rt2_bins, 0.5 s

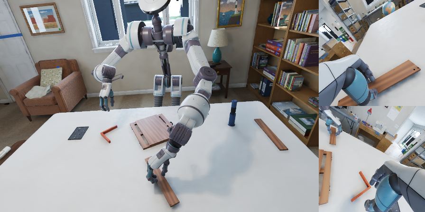R 556 -253 176, 0 0 -100, 100 0 0, 47, tips 21 24 153, 30 91 154, 6 91 154. L 931 220 37, 0 0 -100, -69 73 0, 24, tips 22 -38 151, 29 -81 153, 6 -86 154. Base. Camera 1479 453 760, -82 -29 -49, -29 95 -9

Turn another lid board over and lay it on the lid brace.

0 128 128 128 128 128 128 155 128 128 128 128 128 128 128 128 128 129 128 168 128 128 128 235 128 128 128 128 128 128 128 128 128 128 128 128
